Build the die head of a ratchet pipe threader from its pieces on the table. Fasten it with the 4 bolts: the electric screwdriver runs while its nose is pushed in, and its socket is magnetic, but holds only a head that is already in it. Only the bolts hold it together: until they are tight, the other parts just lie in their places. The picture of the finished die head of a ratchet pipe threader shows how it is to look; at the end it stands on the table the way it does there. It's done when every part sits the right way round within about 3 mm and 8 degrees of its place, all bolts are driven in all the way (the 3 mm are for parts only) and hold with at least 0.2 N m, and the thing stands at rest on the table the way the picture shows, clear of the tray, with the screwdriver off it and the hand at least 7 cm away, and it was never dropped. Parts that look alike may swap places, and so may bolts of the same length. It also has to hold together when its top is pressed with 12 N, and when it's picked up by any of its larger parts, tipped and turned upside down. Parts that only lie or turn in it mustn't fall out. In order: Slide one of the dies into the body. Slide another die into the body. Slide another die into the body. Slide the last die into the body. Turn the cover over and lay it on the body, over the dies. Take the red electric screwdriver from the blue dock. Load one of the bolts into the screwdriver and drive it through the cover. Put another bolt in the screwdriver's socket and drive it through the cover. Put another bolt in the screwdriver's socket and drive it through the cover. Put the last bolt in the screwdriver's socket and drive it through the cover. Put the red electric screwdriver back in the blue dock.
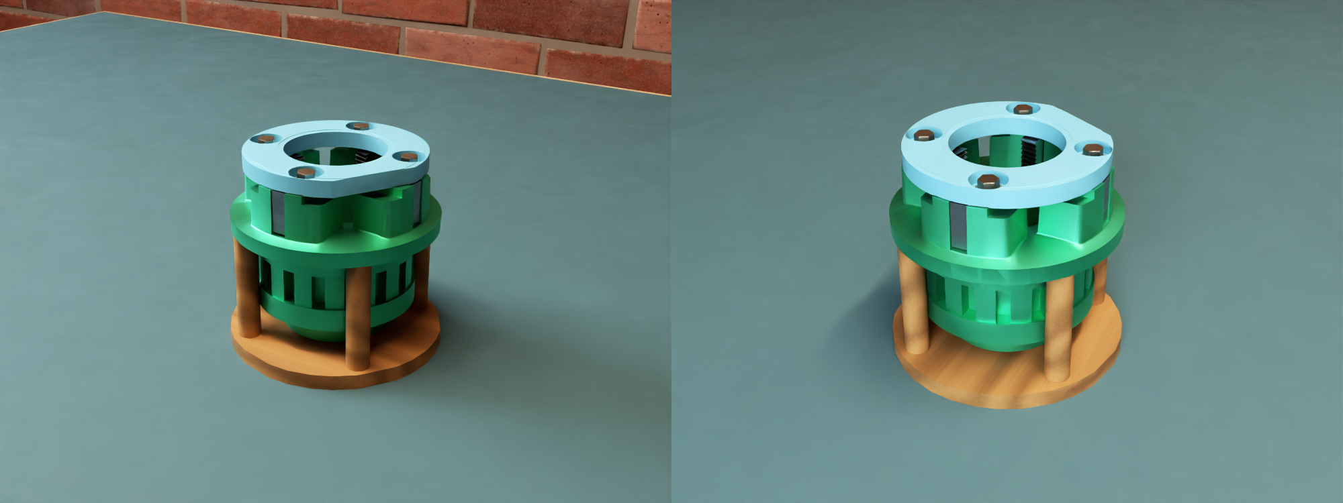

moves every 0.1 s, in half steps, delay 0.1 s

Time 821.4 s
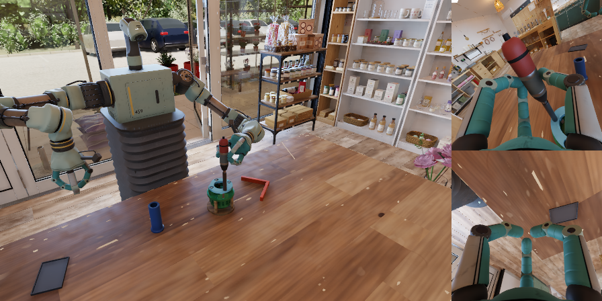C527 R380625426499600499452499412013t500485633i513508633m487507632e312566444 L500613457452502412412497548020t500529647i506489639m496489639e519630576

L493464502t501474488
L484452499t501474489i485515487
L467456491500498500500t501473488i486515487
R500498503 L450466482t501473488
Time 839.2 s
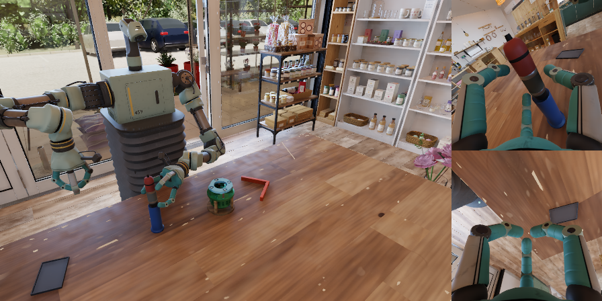C527 R380626426499600499452499412013t500485633i513508633m487507632e312566443 L439637435460503408408497540066t500541647i535480646m464479646e485653554

L519480549
L522468555
L522454555
L522442555
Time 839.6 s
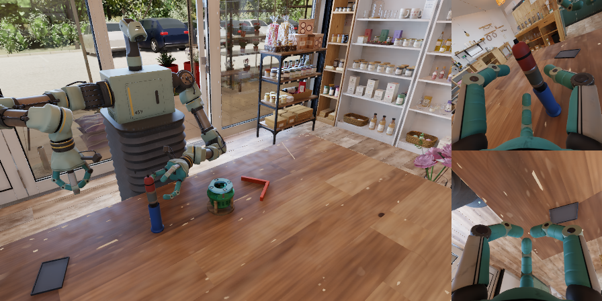C527 R380626426499600499452499412013t500485633i513508633m487507632e312566443 L443633444460503408408497540066t500541647i535480646m464479646e486655560

L522434552
L526430548
L536426535
L547424523
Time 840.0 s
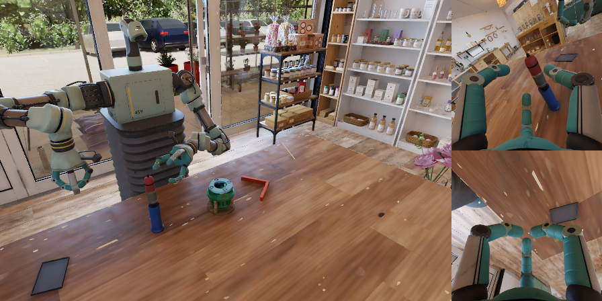C527 R380626426499600499452499412013t500485633i513508633m487507632e312566443 L447622453460503408408497540066t500541647i535480646m464479646e491653565

L557422511
L562424502
L561424498
L561426498
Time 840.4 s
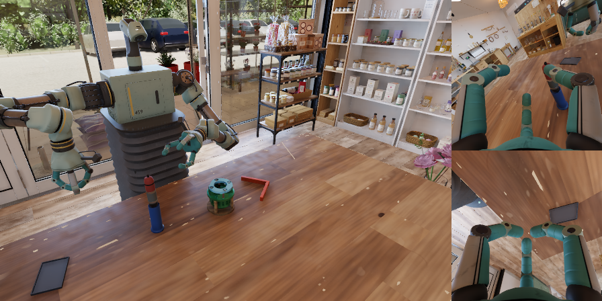C527 R380626426499600499452499412013t500485633i513508633m487507632e312566443 L457608454460503408408498540066t500541647i535480646m464479646e502645563

L551438499
L540454502
L523474503
L511486503
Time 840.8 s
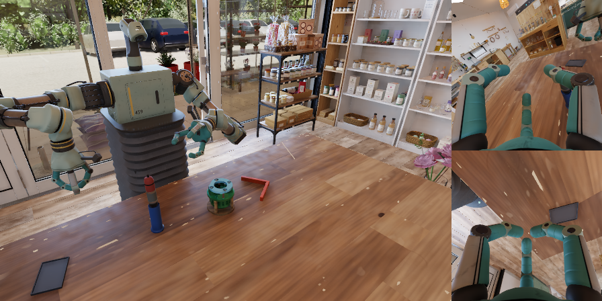C527 R380626426499600499452499412013t500485633i513508633m487507632e312566444 L466598454460503409408497540066t500541647i535480646m464479646e511636561

hold
hold
hold
hold
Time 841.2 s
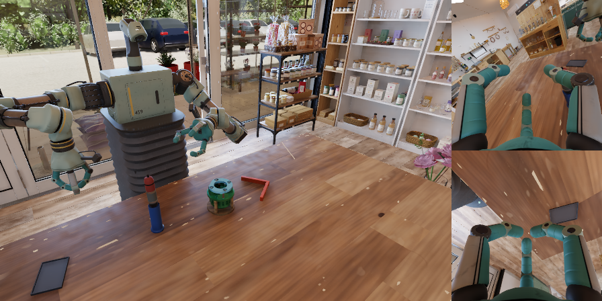C527 R380626426499600499452499412013t500485633i513508633m487507632e312566444 L467597454460503408408497540066t500541647i535480646m464479646e512635561

hold
hold
hold
hold
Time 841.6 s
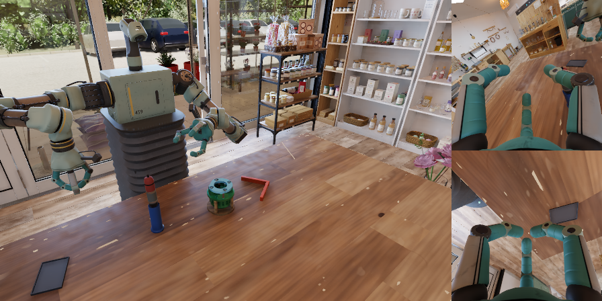C527 R380626426499600499452499412013t500485633i513508633m487507632e312566444 L467597454460503408408497540066t500541647i535480646m464479646e512635561

done
